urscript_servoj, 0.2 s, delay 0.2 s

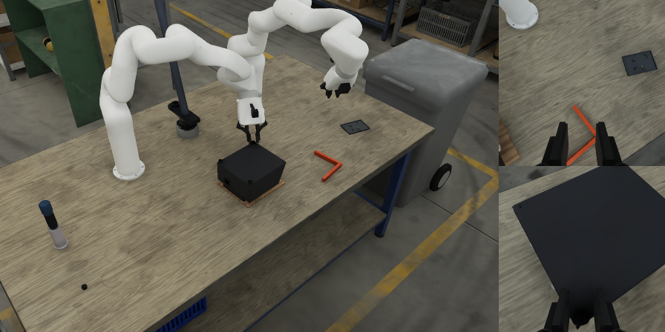R joints 73 18 -4 114 -44 64 125, 354 80 142, 56 -32 -77, -50 -87 0, 23. L joints 24 23 -23 72 -6 113 149, 522 328 330, -42 26 -87, 51 86 1, 26. Camera 1377 -847 1172, -57 50 -65, 66 75 1
servoj([1.2733, 0.3099, -0.0643, 1.9951, -0.7632, 1.1118, 2.1791]) # right
rq_move(188) # right
servoj([0.4249, 0.4035, -0.4069, 1.2535, -0.1125, 1.9677, 2.5965]) # left
rq_move(179) # left

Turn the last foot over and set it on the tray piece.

servoj([1.2655, 0.2519, -0.0654, 2.0165, -0.7422, 1.1427, 2.1641]) # right
servoj([0.4250, 0.4022, -0.4068, 1.2548, -0.1116, 1.9652, 2.5968]) # left
